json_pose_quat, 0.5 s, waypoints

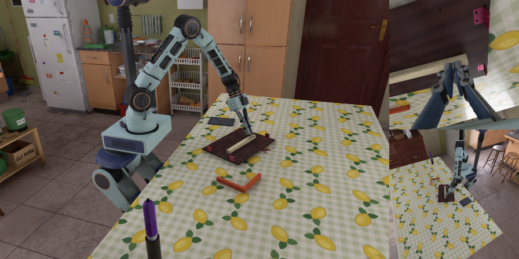R 464 290 56, 43 -20 -88, 42 91 -1, 6. Base. Camera 677 -1083 726, -31 85 -43, 94 33 -3
{"arm": {"position": [0.464, 0.290, 0.056], "rotation": [0.238, 0.206, 0.948, -0.056], "gripper": 0.006}, "base": [0.000, 0.000, 0.000]}

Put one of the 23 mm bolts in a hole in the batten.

{"arm": {"position": [0.464, 0.290, 0.046], "rotation": [0.238, 0.206, 0.948, -0.055], "gripper": 0.000}}
